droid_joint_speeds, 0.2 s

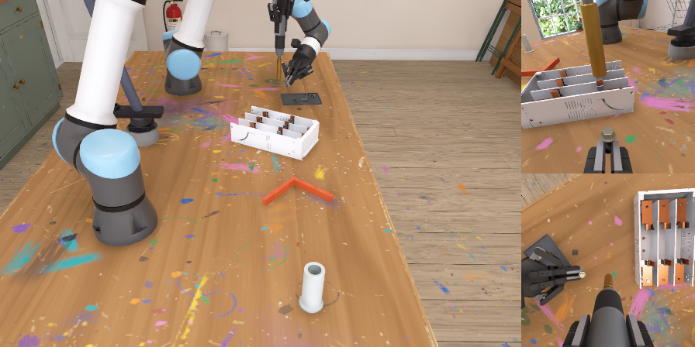R joints 45 26 62 89 89 75, 442 159 1084, -1 2 -100, -50 -87 -1, 32. L joints -15 23 109 74 50 16, 481 235 873, -45 -79 -42, -84 54 -11, 5. Camera 396 -1185 1437, -1 83 -56, 100 1 0

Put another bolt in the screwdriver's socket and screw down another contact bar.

[0.00, 0.00, 0.00, 0.00, 0.00, 0.00, 0.74, 0.11, 0.19, 0.00, -0.43, -0.28, -0.01, 1.00]
